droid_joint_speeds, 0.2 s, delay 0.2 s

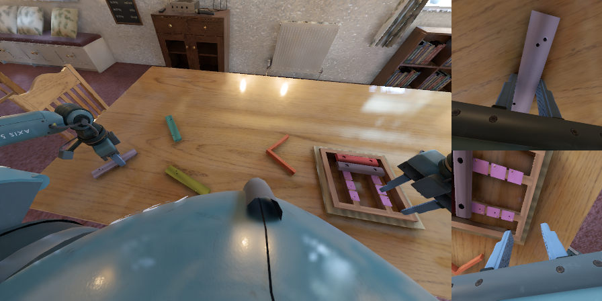R joints 55 94 -57 132 -89 87 100, 299 -370 131, 0 0 -100, -88 -47 0, 46. L joints 74 89 -97 107 -97 68 -17, 342 467 12, 0 0 -100, 58 81 0, 32. Torso joints 328. Base. Camera 102 13 488, 59 11 -80, 18 -98 0

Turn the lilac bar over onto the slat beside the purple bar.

[0.00, -0.02, 0.00, -0.02, 0.06, -0.05, -0.18, 0.58, 0.04, 0.04, 0.05, 0.04, 0.02, 0.09, -0.01, 1.00, 0.000, 0.000, 0.000, 0.00]
